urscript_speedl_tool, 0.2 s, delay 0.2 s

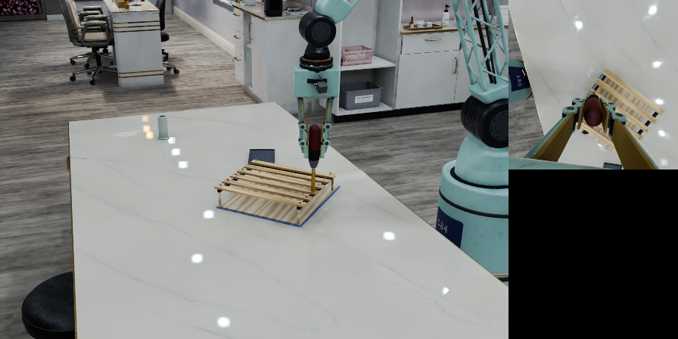R 163 585 1593, 0 100 4, -100 0 2, 32. Base. Camera 786, 0 38 93, 100 1 0

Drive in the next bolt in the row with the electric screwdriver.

speedl(in_tool([0.000, 0.000, 0.000, 0.00, 0.00, 0.00]), a=5)
rq_move(234)
set_base([0.000, 0.000, 0.00])
